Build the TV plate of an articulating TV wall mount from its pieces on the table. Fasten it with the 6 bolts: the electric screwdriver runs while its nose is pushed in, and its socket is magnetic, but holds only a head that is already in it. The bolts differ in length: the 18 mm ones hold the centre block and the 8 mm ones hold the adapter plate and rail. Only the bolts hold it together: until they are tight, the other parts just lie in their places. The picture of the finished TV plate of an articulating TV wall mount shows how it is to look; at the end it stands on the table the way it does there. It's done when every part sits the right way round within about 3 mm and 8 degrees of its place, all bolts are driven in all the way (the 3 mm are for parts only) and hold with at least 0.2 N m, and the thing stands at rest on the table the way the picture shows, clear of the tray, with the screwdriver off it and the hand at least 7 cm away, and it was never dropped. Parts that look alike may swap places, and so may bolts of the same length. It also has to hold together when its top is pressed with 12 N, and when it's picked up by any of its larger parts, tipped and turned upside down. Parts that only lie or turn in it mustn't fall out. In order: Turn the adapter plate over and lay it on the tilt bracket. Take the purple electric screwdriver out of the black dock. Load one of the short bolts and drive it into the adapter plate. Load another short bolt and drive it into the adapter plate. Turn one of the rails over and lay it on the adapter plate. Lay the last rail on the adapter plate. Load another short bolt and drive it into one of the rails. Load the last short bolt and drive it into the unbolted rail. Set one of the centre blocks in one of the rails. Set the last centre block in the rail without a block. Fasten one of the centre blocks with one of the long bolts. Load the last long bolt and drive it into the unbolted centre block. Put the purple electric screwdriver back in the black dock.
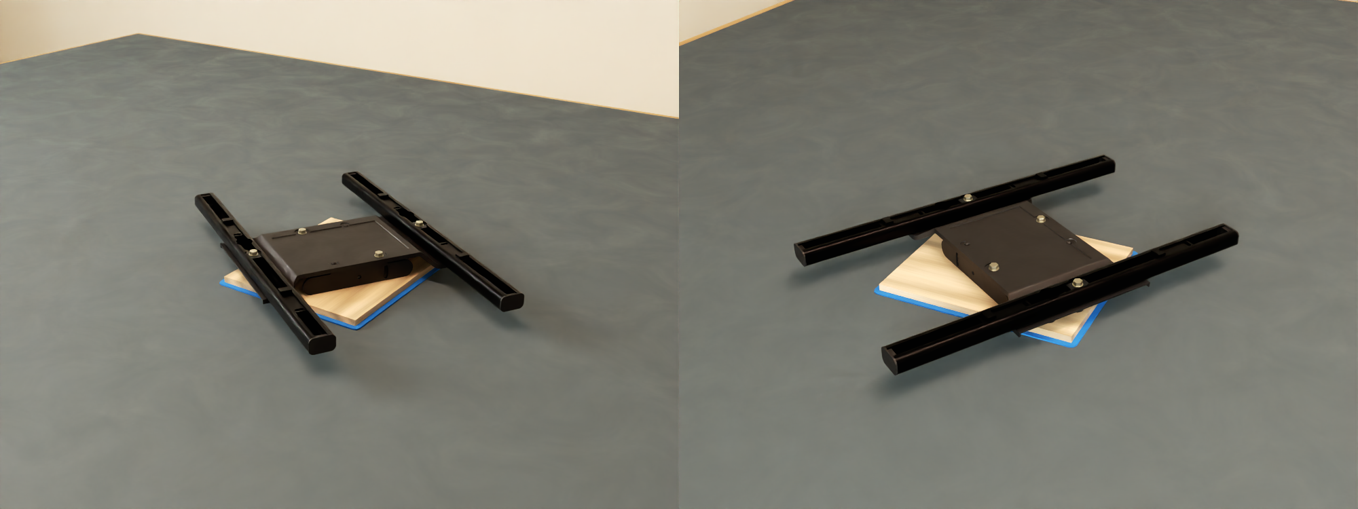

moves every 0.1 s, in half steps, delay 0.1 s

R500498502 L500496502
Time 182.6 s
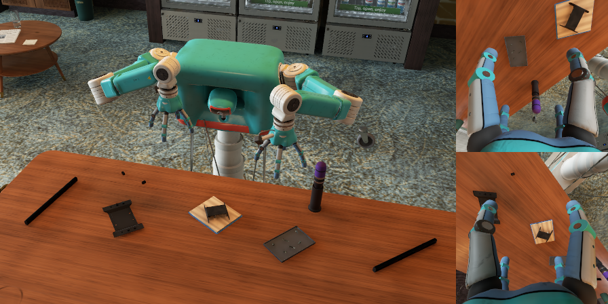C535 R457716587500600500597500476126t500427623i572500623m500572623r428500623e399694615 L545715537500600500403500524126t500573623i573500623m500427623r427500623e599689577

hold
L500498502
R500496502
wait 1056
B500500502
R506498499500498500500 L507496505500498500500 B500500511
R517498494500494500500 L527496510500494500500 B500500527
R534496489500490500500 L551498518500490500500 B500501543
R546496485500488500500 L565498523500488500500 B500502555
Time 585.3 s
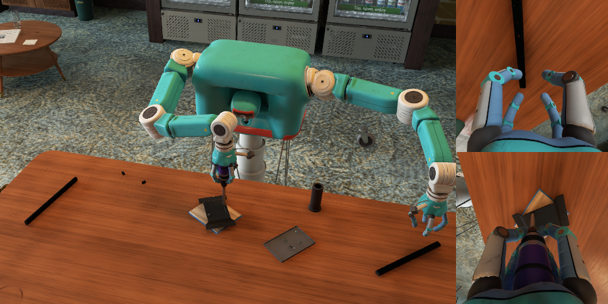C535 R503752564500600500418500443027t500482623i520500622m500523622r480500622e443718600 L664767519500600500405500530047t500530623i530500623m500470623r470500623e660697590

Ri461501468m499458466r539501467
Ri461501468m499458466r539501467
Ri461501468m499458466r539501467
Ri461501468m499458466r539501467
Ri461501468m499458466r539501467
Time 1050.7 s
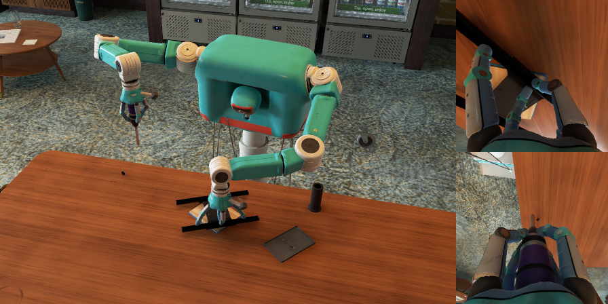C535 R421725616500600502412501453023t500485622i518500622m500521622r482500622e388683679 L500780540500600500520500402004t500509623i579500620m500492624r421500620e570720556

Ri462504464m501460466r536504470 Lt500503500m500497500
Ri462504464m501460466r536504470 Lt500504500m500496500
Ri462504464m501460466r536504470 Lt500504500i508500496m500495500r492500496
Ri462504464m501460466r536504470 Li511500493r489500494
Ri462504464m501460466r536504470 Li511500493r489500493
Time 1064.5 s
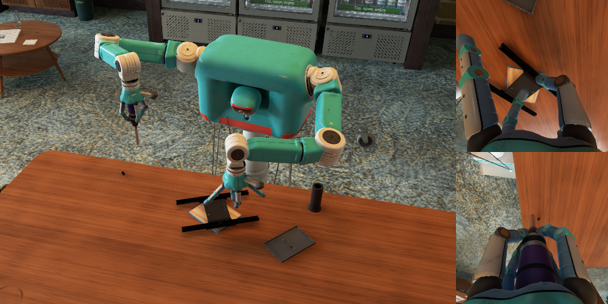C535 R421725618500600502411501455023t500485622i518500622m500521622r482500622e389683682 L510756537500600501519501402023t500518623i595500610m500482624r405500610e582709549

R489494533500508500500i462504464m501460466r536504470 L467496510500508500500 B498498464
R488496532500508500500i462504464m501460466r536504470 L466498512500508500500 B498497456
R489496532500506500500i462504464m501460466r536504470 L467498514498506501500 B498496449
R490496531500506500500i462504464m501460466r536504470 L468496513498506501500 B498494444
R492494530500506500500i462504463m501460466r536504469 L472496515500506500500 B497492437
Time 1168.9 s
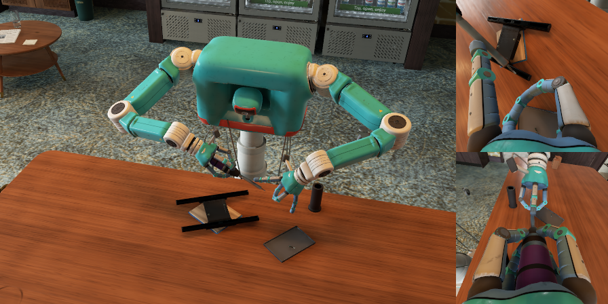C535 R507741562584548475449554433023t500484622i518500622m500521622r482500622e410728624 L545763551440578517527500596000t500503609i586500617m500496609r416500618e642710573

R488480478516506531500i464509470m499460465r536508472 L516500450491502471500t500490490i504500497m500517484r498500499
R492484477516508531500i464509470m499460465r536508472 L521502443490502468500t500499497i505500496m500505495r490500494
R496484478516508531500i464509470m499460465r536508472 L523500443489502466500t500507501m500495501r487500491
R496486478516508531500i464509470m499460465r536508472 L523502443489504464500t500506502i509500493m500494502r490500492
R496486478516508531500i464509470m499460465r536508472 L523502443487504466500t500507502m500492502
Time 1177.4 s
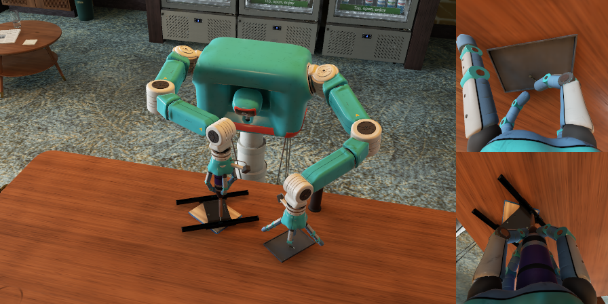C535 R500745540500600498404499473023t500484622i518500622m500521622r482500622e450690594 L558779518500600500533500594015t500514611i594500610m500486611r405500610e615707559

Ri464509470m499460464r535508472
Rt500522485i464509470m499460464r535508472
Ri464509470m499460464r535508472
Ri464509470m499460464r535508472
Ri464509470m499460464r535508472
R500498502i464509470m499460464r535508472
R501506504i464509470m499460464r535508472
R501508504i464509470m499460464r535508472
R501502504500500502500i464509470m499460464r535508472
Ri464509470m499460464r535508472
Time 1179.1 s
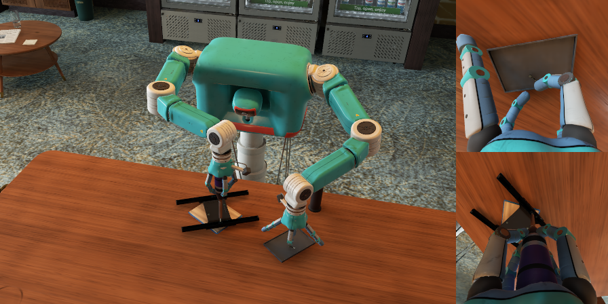C535 R500747541499600498404499473023t500484622i518500622m500521622r482500622e450691594 L558779518500600500533500594015t500514611i594500610m500486611r405500610e615707559

R500498502i464509470m499460464r535508472
R500500502i464509470m499460464r535508472
R500500502i464509470m499460464r535508472
R500500502i464509470m499460464r535508472
R500500502i464509470m499460464r535508472
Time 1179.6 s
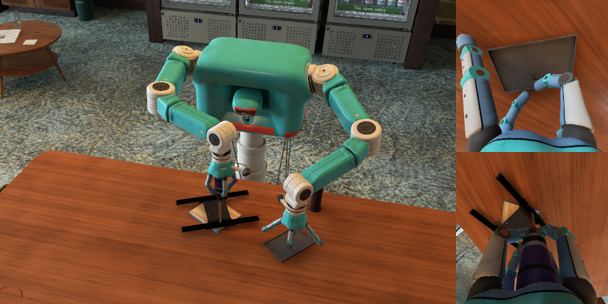C535 R500747540499600498404499473023t500484622i518500622m500521622r482500622e450692594 L558779518500600500533500594015t500514611i594500610m500486611r405500610e615707559

R500500502i464509470m499460464r535508472
R500500502i464509470m499460464r535508472
R500502502i464509470m499460464r535508472
R500496502i464509470m499460464r535508472
Ri464509470r535508472
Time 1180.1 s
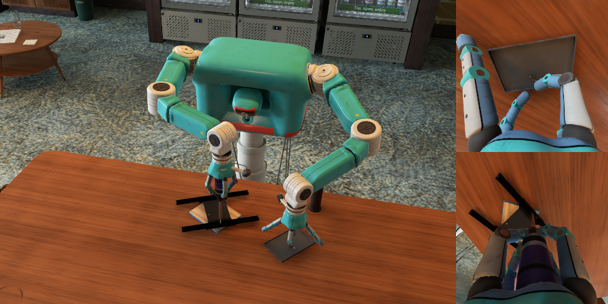C535 R500748540499600498404499473023t500484622i518500622m500521622r482500622e450692594 L558779518500600500533500594015t500514611i594500610m500486611r405500610e615707559

Ri464509470m499460464r535508472
Ri464509470m499460464r535508472
Ri464509470m499460464r535508472
Ri464509470m499460464r535508472
Ri464509470m499460464r535508472
Ri464509470m499460464r535508472
Ri464509470m499460464r535508472
Ri464509470m499460464r535508472
Ri464509470m499460464r535508472
R500496500i464509470m499460464r535508472
Ri464509470m499460464r535508472
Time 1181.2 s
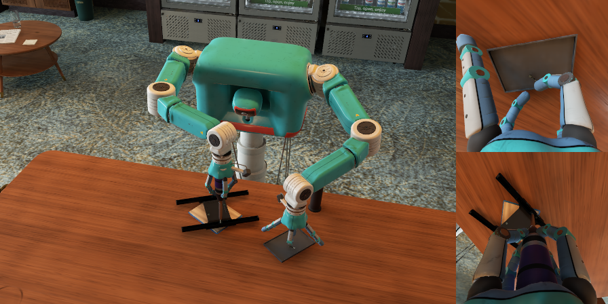C535 R500748540499600498404499473023t500484622i518500622m500521622r482500622e450692594 L558779518500600500533500594015t500514611i594500610m500486611r405500610e615707559

Ri464509470r535508472
Ri464509470m499460464r535508472
R502498500i464509470r535508472
Ri464509470r535508472
Ri465509470r535508472
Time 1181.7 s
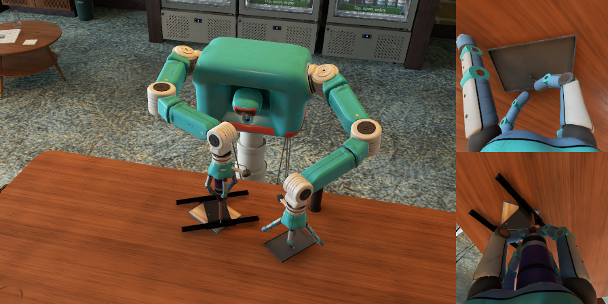C535 R500748540499600498404499473023t500484622i518500622m500521622r482500622e450692594 L558779518500600500533500594015t500514611i594500610m500486611r405500610e615707559

Ri464509470m499460464r535508472
Ri464509470m499460464r535508472
R500496502i464509470m499460464r535508472
R500498502i464509470m499460464r535508472
R499498504i464509470m499460464r535508472
R499498504i464509470m499460464r535508472
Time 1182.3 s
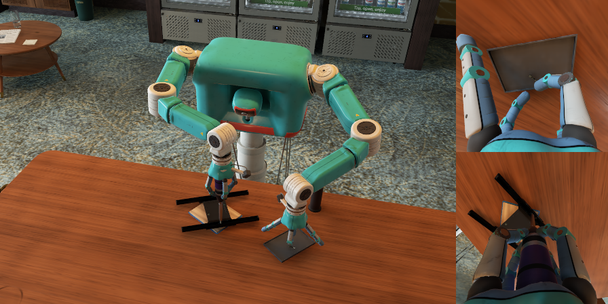C535 R500749540499600498404499473023t500484622i518500622m500521622r482500622e451693594 L558779518500600500533500594015t500514611i594500610m500486611r405500610e615707559

R499498504i464509470m499460464r535508472
R500498502i464509470r535508472
Ri464509470r535508472
Ri464509470r535508472
Ri464509470r535508472
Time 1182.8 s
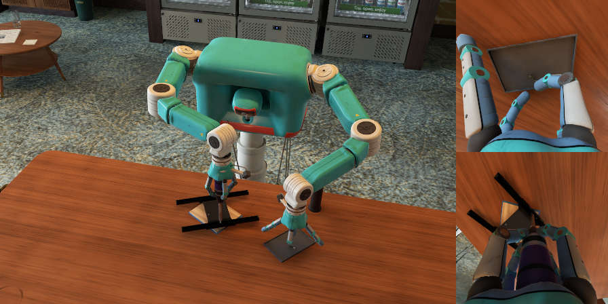C535 R500750540499600498404499473023t500484622i518500622m500521622r482500622e450693594 L558779518500600500533500594015t500514611i594500610m500486611r405500610e615707559

Ri464509470r535508472
Ri464509470r535508472
Ri464509470r535508472e503568503
Ri464509470r535508472
Ri465509470r535508472
Ri465509470r535508472
R501496506i465509470r535508472
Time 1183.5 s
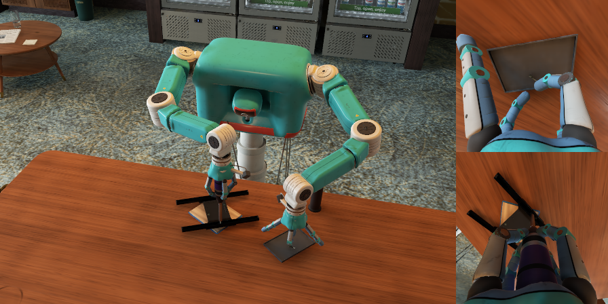C535 R500749540499600498404499473023t500484622i518500622m500521622r482500622e451702594 L558779518500600500533500594015t500514611i594500610m500486611r405500610e615707559

Ri464509470r535508472
R499498502i464509470r535508472
R500498502i465509470r535508472
R500500502i465509470r535508472
R500500502i465509470r535508472
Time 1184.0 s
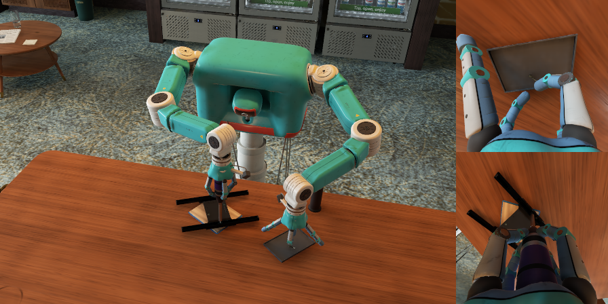C535 R500750540499600498404499473023t500484622i518500622m500521622r482500622e450702594 L558779518500600500533500594015t500514611i594500610m500486611r405500610e615707559

R500500502i465509471m499460465r535508473
Ri465509471m499460465r535508473
R501500504i465509471m499460465r535508473
R500502502i465509471m499460465r535508473
R500496502i465509471m499460465r535508473
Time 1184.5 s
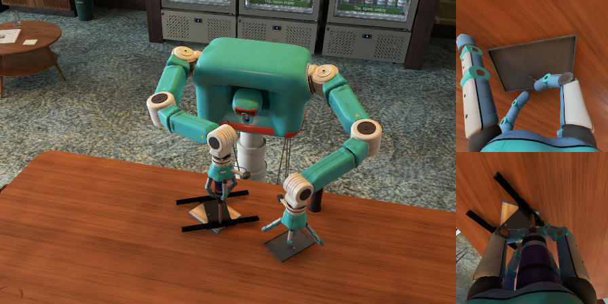C535 R500751540499600498404499472023t500484622i518500622m500521622r482500622e451702594 L558779518500600500533500594015t500514611i594500610m500486611r405500610e615707559

R500494502i465509471m499460465r535508473
Ri465509471m499460465r535508473
Ri465509471m499460465r535508473
Ri465509471m499460465r535508473
Ri465509471m499460465r535508473
Ri465509471m499460465r535508473
Ri465509471m499460465r535508473
Ri465509471m499460465r535508473
Ri465509471m499460465r535508473
Ri465509471m499460465r535508473
R500496502i465509471m499460465r535508473
R500498502i465509471m499460465r535508473
R500500502i465509471m499460465r535508473
R500500500i465509471m499460465r535508473
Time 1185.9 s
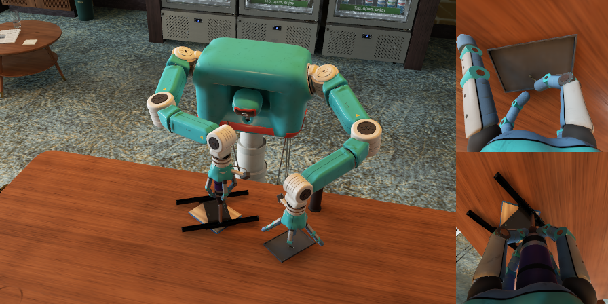C535 R500751540499600498404499472023t500484622i518500622m500521622r482500622e451703594 L558779518500600500533500594015t500514611i594500610m500486611r405500610e615707559

Ri465509471m499460465r535508473
Ri465509471m499460465r535508473
R498498500i465509471m499460465r535508473
Ri465509471m499460465r535508473
Ri465509471m499460465r535508473
R500496500i465509471m499460465r535508473
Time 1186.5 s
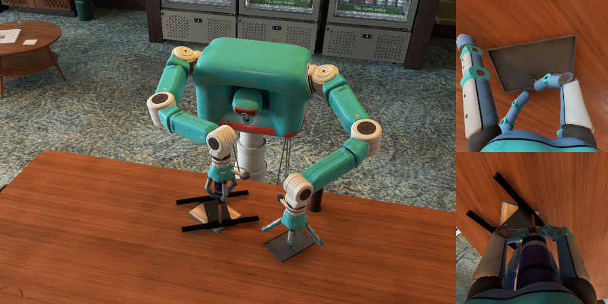C535 R500751540500600498404499473023t500484622i518500622m500521622r482500622e451702594 L558779518500600500533500594015t500514611i594500610m500486611r405500610e615707559

Ri465509471m499460465r535508473
R500498502i465509471m499460465r535508473
Ri465509471m499460465r535508473
Ri465509471m499460465r535508473
R501496504i465509471m499460465r535508473
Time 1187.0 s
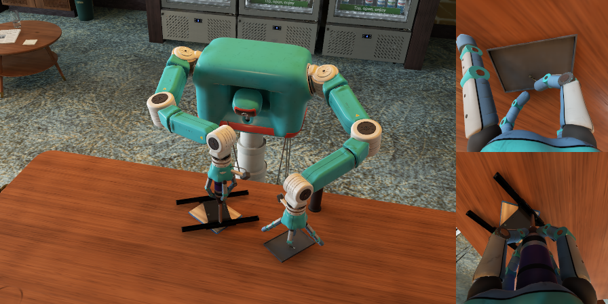C535 R500751540500600498404499472023t500484622i518500622m500521622r482500622e451702594 L558779518500600500533500594015t500514611i594500610m500486611r405500610e615707559

Ri465509471m499460465r535508473
R500498502i465509471m499460465r535508473
Ri465509471m499460465r535508473
Ri465509471m499460465r535508473
Ri465509471m499460465r535508473
Ri465509471m499460465r535508473
Ri465509471m499460465r535508473
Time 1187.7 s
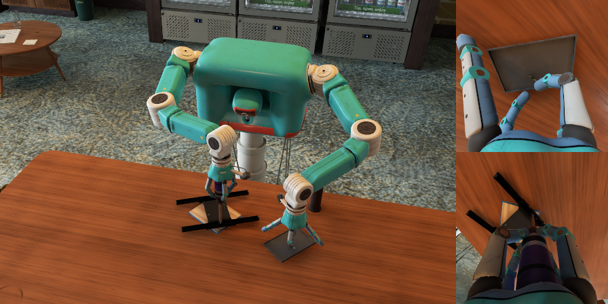C535 R500751540500600498404499473023t500484622i518500622m500521622r482500622e451703594 L558779518500600500533500594015t500514611i594500610m500486611r405500610e615707559

Ri465509471m499460465r535508473e518564508
Ri465509471m499460465r535508473
Ri465509471m499460465r535508473
Ri465509471m499460465r535508473
Ri465509471m499460465r535508473
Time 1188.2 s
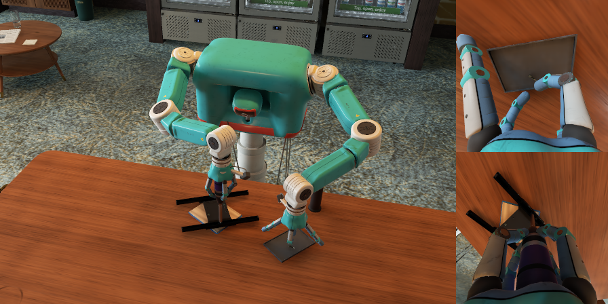C535 R500751540499600498404499472023t500484622i518500622m500521622r482500622e453710595 L558779518500600500533500594015t500514611i594500610m500486611r405500610e615707559

R500500502i465509471m499460465r535508473
R500502502i465509471m499460465r535508473
R500504502i465509471m499460465r535508473
R500504502i465509471m499460465r535508473
R500504502i465509471m499460465r535508473
R500504500i465509471m499460465r535508473
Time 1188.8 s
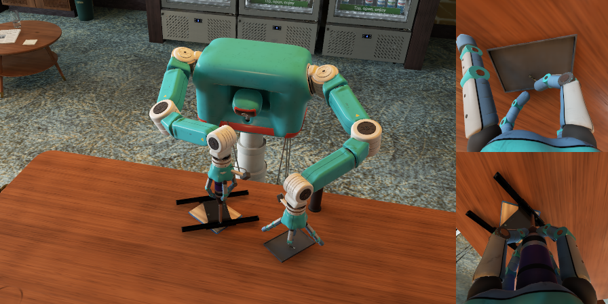C535 R500751540499600498404499472023t500484622i518500622m500521622r482500622e453711595 L558779518500600500533500594015t500514611i594500610m500486611r405500610e615708559

R500504500i465509471m499460465r535508473
R500504502i465509471m499460465r535508473
R500506502i465509471m499460465r535508473
Ri465509471m499460465r535508473
Ri465509471m499460465r535508473
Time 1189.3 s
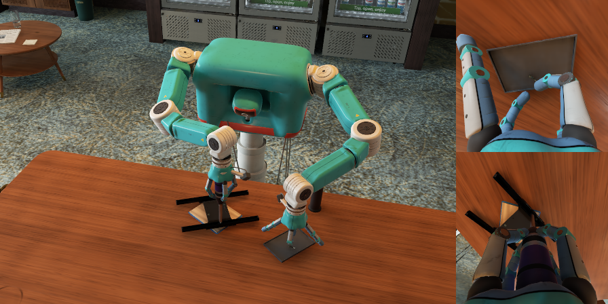C535 R500752540499600498404499472023t500484622i518500622m500521622r482500622e453711595 L558780518500600500533500594015t500514611i594500610m500486611r405500610e615708559

Ri465509471m499460465r535508473
Ri465509471m499460465r535508473
Ri465509471m499460465r535508473
Ri465509471m499460465r535508473
R500504502i465509471m499460465r535508473
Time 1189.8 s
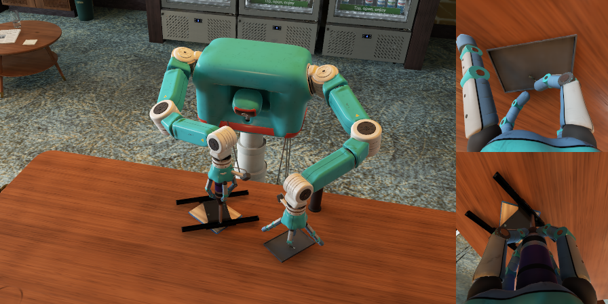C535 R500752540499600498404499472023t500484622i518500622m500521622r482500622e453711595 L558780518500600500533500594015t500514611i594500610m500486611r405500610e615708559

Ri465509471m499460465r535508473
Ri465509471m499460465r535508473
R500504500i465509471m499460465r535508473
Ri465509471m499460465r535508473
Ri465509471m499460465r535508473
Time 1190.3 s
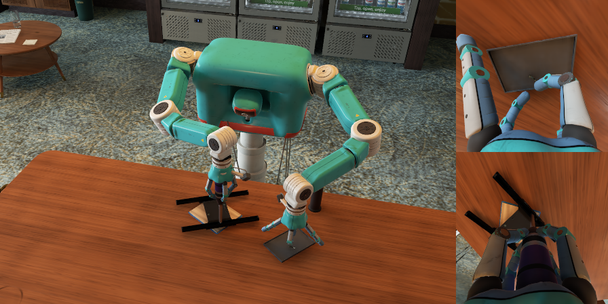C535 R500752540499600498404499472023t500484622i518500622m500521622r482500622e453711595 L558779518500600500533500594015t500514611i594500610m500486611r405500610e615708559

R500504502i465509471m499460465r535508473
Ri465509471m499460465r535508473
Ri465509471m499460465r535508473
Ri465509471m499460465r535508473
Ri465509471m499460465r535508473
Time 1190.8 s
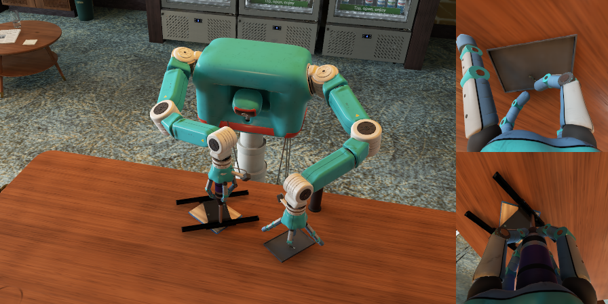C535 R500752540499600498404499472023t500484622i518500622m500521622r482500622e453711595 L558779518500600500533500594015t500514611i594500610m500486611r405500610e615708559

R498504500i465509471m499460465r535508473
Ri465509471m499460465r535508473
Ri465509471m499460465r535508473
R500504502i465509471m499460465r535508473
Ri465509471m499460465r535508473
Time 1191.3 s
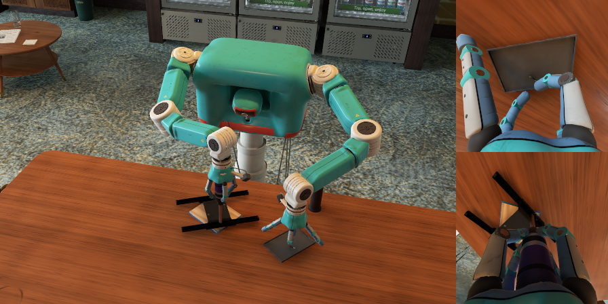C535 R500752540499600498404499472023t500484622i518500622m500521622r482500622e453711595 L558779518500600500533500594015t500514611i594500610m500486611r405500610e615708559

Ri465509471m499460465r535508473
Ri465509471m499460465r535508473
R500504500i465509471m499460465r535508473
R500506500i465509471m499460465r535508473
Ri465509471m499460465r535508473
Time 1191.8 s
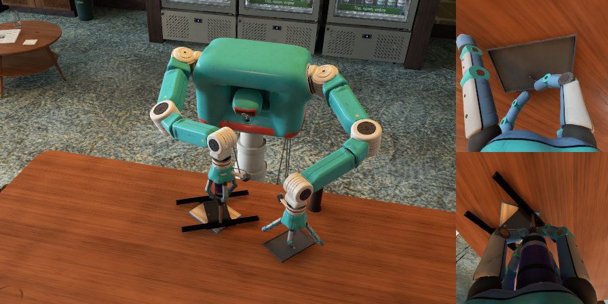C535 R500753540499600498404499472023t500484622i518500622m500521622r482500622e453711595 L558779518500600500533500594015t500514611i594500610m500486611r405500610e615708559

Ri465509471m499460465r535508473
Ri465509471m499460465r535508473
Ri465509471m499460465r535508473
Ri465509471m499460465r535508473
Ri465509471m499460465r535508473
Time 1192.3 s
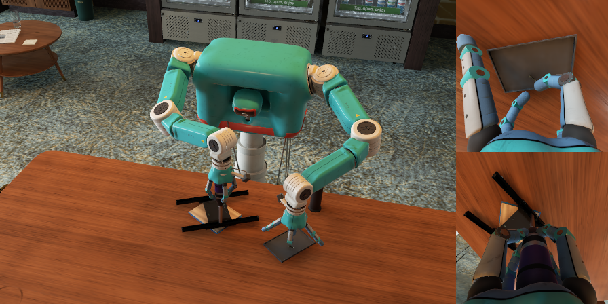C535 R500753540499600498404499472023t500484622i518500622m500521622r482500622e454712595 L558779518500600500533500594015t500514611i594500610m500486611r405500610e615708559

R499504502i465509471m499460465r535508473
Ri465509471m499460465r535508473
Ri465509471m499460465r535508473
R500504500i465509471m499460465r535508473
Ri465509471m499460465r535508473
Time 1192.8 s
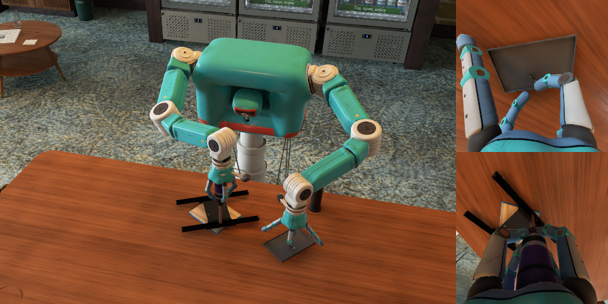C535 R500753540499600498404499472023t500484622i518500622m500521622r482500622e453712595 L558780518500600500533500594015t500514611i594500610m500486611r405500610e615708559

R500504502i465509472m499460465r535508473
Ri465509472m499460465r535508473
Ri465509472m499460465r535508473
Ri465509472m499460465r535508473
R498506500i465509471m499459464r536508472
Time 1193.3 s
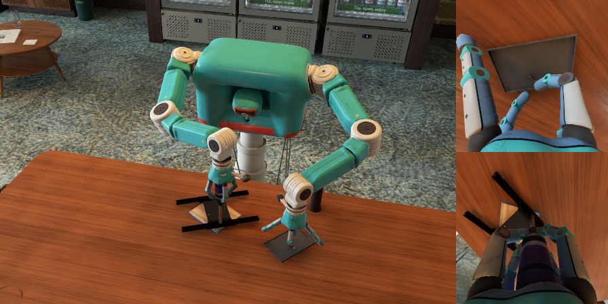C535 R500753540499600498404499472023t500484622i518500622m500521622r482500622e453712595 L558779518500600500533500594015t500514611i594500610m500486611r405500610e615708559

Ri465509471m499459464r536508472
Ri465509471m499460464r536508472
Ri465509471m499460464r536508472
Ri465509471m499460464r536508472
Ri465509472m499460465r536508473
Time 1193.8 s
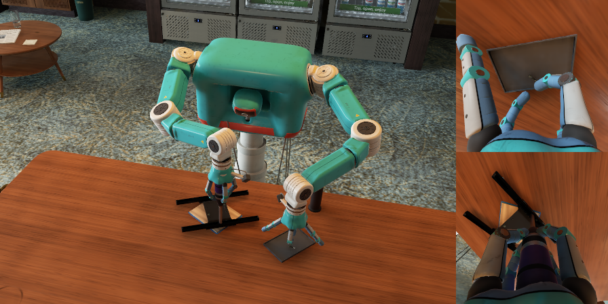C535 R500753540499600498404499472023t500484622i518500622m500521622r482500622e453712595 L558779518500600500533500594015t500514611i594500610m500486611r405500610e615708559

Ri465509472m499460465r536508473
Ri465509472m499460465r536508473
Ri465509471m499460465r536508472
Ri465509471m499460465r536508472
Ri465509472m499460465r536508473e598620537
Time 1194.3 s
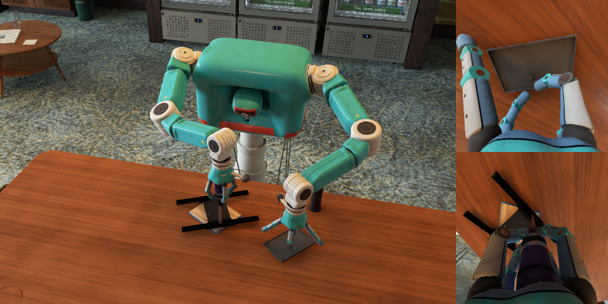C535 R500753540499600498404499472023t500484622i518500622m500521622r482500622e453712595 L558779518500600500533500594015t500514611i594500610m500486611r405500610e615708559

Ri465509472m499460465r536508473
Ri465509471m499459465r536508473
Ri465509471m499459464r536508472
R497502505500498500500i465509471m499459465r535508473
R499496504500492500500i465509471m499459465r535508473
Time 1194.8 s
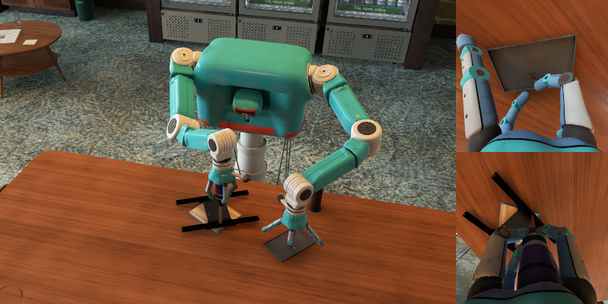C535 R501753540499600497404499472024t500484622i518500622m500521622r482500622e466726600 L558780518500600500533500594015t500514611i594500610m500486611r405500610e615708559

R499494502502488500500i464509471m499460465r535508473
R499494502i464509471m499460465r535508473
Ri464509471m499460465r535508473
R501494504i464509471m499460465r535508473
R501492504i464509471m499459465r535508473
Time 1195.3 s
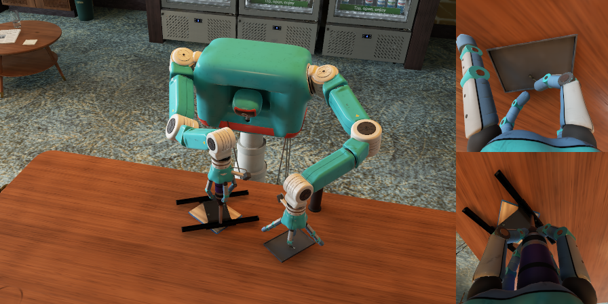C535 R500752540500600497406499466024t500484622i518500622m500521622r482500622e465726599 L558779518500600500533500594015t500514611i594500610m500486611r405500610e615708559

R500490502i464509471m499459465r535508473e495490497
R500488502i464509471m499459465r535508473
R501486504i464509471m499459465r535508473
R501488504i464509471m499460465r535508473
Ri464509470m499459464r535508473
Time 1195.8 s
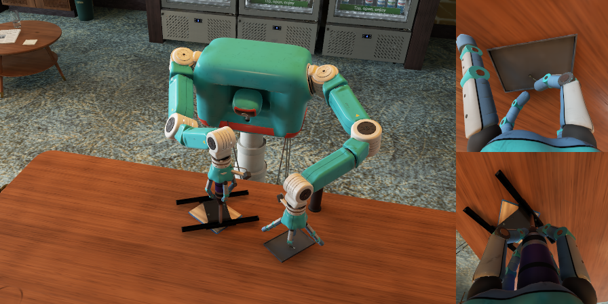C535 R500751540500600498406499466024t500484622i518500622m500521622r482500622e465725599 L558779518500600500533500594015t500514611i594500610m500486611r405500610e615707559

Ri464509470m499459464r535508473
Ri464509470m499460464r535508473
Ri464509470m499460464r535508473
Ri464509470m499460464r535508473
Ri464509470m499460464r535508473
Ri464509470m499460464r535508473
Ri464509470m499460464r535508473
Ri464509470m499460465r535508473
Ri464509470m499460465r535508473
Ri464509470m499460465r535508473
Ri464509470m499460465r535508473
Ri464509470m499460465r535508473
Ri464509470m499460465r535508473
Ri464509470m499460465r535508473
Ri464509470m499460465r535508473
Ri464509470m499460465r535508473
Ri464509470m499460465r535508473
Ri464509470m499460465r535508473
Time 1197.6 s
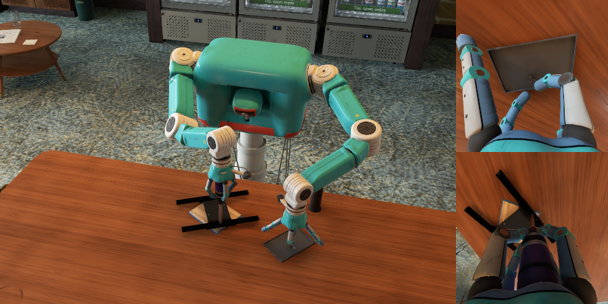C535 R500751540500600498406499466024t500484622i518500622m500521622r482500622e465725599 L558779518500600500533500594015t500514611i594500610m500486611r405500610e615707559

Ri464509470m499460465r535508473
Ri464509470m499460465r535508473
Ri464509470m499460465r535508473
Ri464509470m499460465r535508473
Ri464509470m499460465r535508473
Ri464509470m499460465r535508473
Ri464509470m499460465r535508473
Ri464509470m499460465r535508473
Ri464509470m499460465r535508473
Ri464509469r535508473
Ri464509469r535508473
Ri464509469r535508473
Ri464509469r535508473
Ri464509469r535508473
Ri464509469r535508473
Ri464509470m499460465r535508474
Ri464509470m499460465r535508474
Ri464509470m499460465r535508474
Ri464509469r535508473
Ri464509469r535508473
Ri464509469r535508473
Ri464509469r535508473
Ri464509469r535508473
Ri464509469r535508473
Ri464509469r535508473
Ri464509469r535508473
Ri464509469r535508474
Ri464509469r535508474
Ri464509469r535508474
Ri464509469r535508474
